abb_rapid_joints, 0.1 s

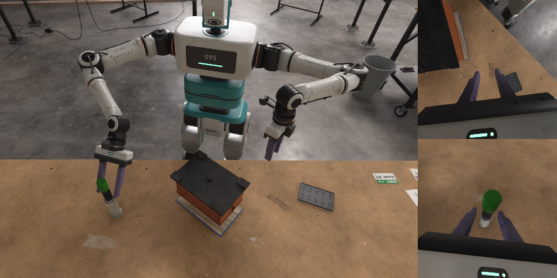R joints 86 49 -106 96 -135 52 -109, 636 -271 915, 64 -4 -77, -5 -100 0, 60. L joints 106 66 -96 115 -80 94 -66, 399 299 1037, 0 0 -100, -90 44 0, 42. Torso joints 406. Base. Camera 1069 207 1767, -67 -15 -72, -24 97 2
T_ROB_R: MoveAbsJ [85.9,48.7,-105.6,96.1,-134.6,51.9,-108.9], vmax, fine, tool0;
T_ROB_R: g_MoveTo 59.9;
T_ROB_L: MoveAbsJ [105.8,65.6,-96.2,115.3,-80.5,94.4,-66.4], vmax, fine, tool0;
T_ROB_L: g_MoveTo 41.7;
Set_torso [405.8];
Set_base [0.0,0.0,0.0];

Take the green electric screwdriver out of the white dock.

T_ROB_R: MoveAbsJ [83.4,46.4,-105.7,91.1,-135.9,48.6,-108.8], vmax, fine, tool0;
